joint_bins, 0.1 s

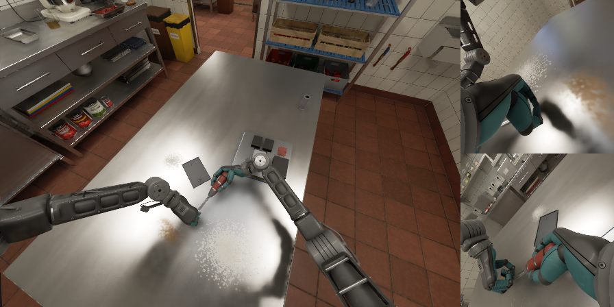R joints 29 11 -35 73 86 -76 17, 458 59 828, -74 61 -29, 67 64 -37, 27, tips 15 24 124, 23 66 125, 6 67 125, -10 44 56. L joints 79 56 -116 111 116 -48 -100, 342 162 771, 9 -11 -99, 65 76 -2, 0, tips 17 -40 106, 19 -52 108, 7 -44 69, -10 -41 61. Torso joints 325. Base. Head 0 58. Camera 228 0 1475, 52 0 -85, 0 -100 0

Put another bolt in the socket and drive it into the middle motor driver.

126 127 127 129 127 130 128 32 128 128 128 128 128 128 128 128 128 128 128 128 126 127 128 127 128 129 127 0 128 128 128 128 128 128 128 128 128 128 128 128 128 128 128 128 128 128
